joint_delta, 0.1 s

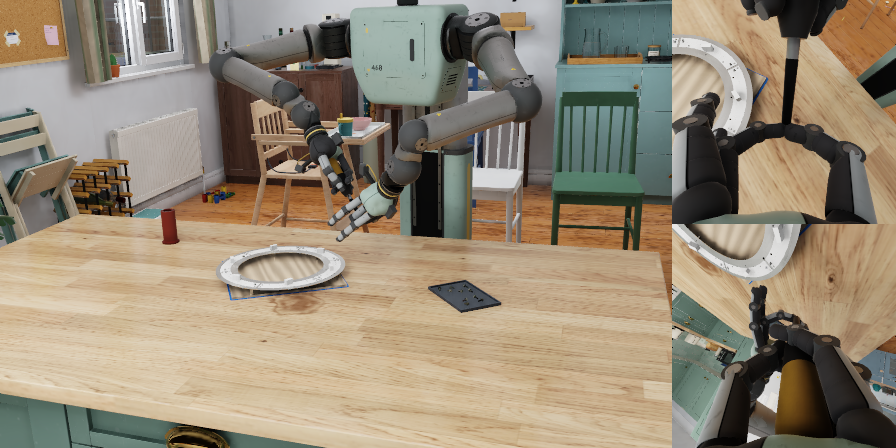R joints 80 39 -102 119 -28 -20 -40, 487 51 179, 29 66 -69, -90 -5 -43, 22, tips 0 -4 143, 23 -6 141, 0 35 146, -23 -8 140. L joints 61 42 -76 81 -69 24 105, 498 117 95, -24 -66 -71, -94 34 0, 0, tips 0 9 128, 23 -78 145, 0 -5 131, -23 -77 145. Torso joints 761. Base. Camera 1987 1095 622, -78 -56 -28, -57 82 -4

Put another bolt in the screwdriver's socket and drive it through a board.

R490500512500483492633485t500518490i500498499m500474493r500500500 L499499499499501499499501t500496497i500500500m500506496r500500500 T501 B500500500
